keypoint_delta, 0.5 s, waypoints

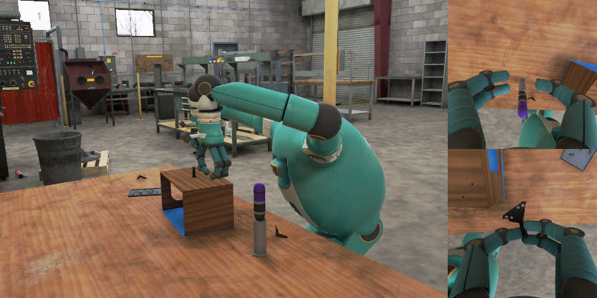R -111 344 1676, 1 100 3, -49 -2 87, 0, tips 0 -8 128, 12 10 130, -12 6 129. L -41 289 1037, 0 100 0, -52 0 85, 37, tips 0 28 130, 12 -27 131, -12 -27 131. Base. Camera 1319, -1 20 98, 100 3 0

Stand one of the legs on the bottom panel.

R516512417502500506500500505t500502499i500496498m500501500 L500500500498499504503500496t500500500i500500500m500500500
